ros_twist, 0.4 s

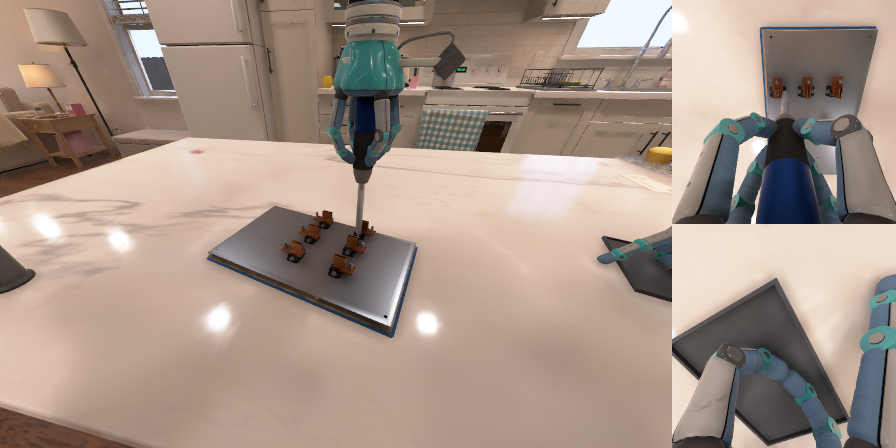R 460 -501 1, 0 0 -100, -99 17 0, 0, tips 0 -5 110, 90 0 114, 0 6 110, -90 0 114. L 492 -6 165, -1 -1 -100, -91 -40 1, 23, tips 0 20 121, 17 0 121, 0 -17 121, -20 0 122. Base. Camera 165 8 262, 83 7 -56, 8 -100 0

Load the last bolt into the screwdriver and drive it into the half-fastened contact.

right_twist: {linear: {x: 0.001, y: 0.001, z: -0.003}, angular: {x: -0.01, y: -0.01, z: 0.00}}
right_gripper: {position: 0.000}
right_thumb: {thumb_x: 0.000, thumb_y: 0.000, thumb_z: 0.000}
right_index: {index_x: 0.000, index_y: 0.000, index_z: 0.000}
right_middle: {middle_x: 0.000, middle_y: -0.002, middle_z: 0.000}
right_ring: {ring_x: 0.003, ring_y: 0.000, ring_z: 0.001}
left_twist: {linear: {x: 0.001, y: -0.002, z: -0.004}, angular: {x: 0.00, y: 0.00, z: 0.00}}
left_gripper: {position: 0.009}
left_thumb: {thumb_x: 0.000, thumb_y: 0.000, thumb_z: 0.000}
left_index: {index_x: 0.000, index_y: 0.000, index_z: 0.000}
left_middle: {middle_x: 0.000, middle_y: 0.003, middle_z: 0.000}
left_ring: {ring_x: 0.000, ring_y: 0.000, ring_z: 0.000}
cmd_vel: {linear: {x: 0.000, y: 0.000}, angular: {z: 0.000}}
